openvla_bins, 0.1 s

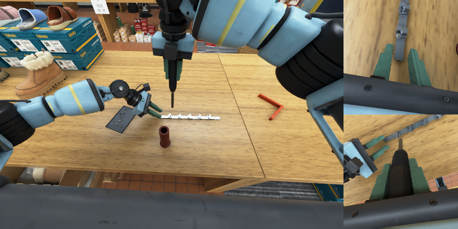R 4 -134 405, -1 61 79, 98 18 -13, 27. L -63 -7 581, 71 44 54, -9 82 -56, 25. Base. Camera 1257, 0 -60 -80

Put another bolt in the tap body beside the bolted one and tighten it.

134 124 125 128 128 128 0 120 125 122 141 131 147 59 128 128 128
